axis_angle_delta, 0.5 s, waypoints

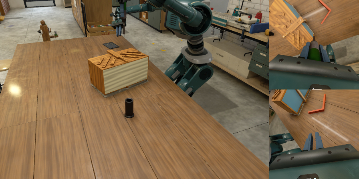R 461 -252 913, 7 74 -67, 89 -35 -29, 11. L 439 92 1132, 1 0 -100, -34 -94 0, 31. Base. Camera 505 1301 1373, -9 -84 -53, -99 11 0

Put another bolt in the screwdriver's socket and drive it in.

right position: 2.5 -10.5 -5.7; rotation: -0.79 0.38 -0.48 36.9
left position: 0.3 8.1 -1.6; rotation: 0.60 0.54 0.59 0.7; gripper: 0.1
base: 0.0 0.0 0.0
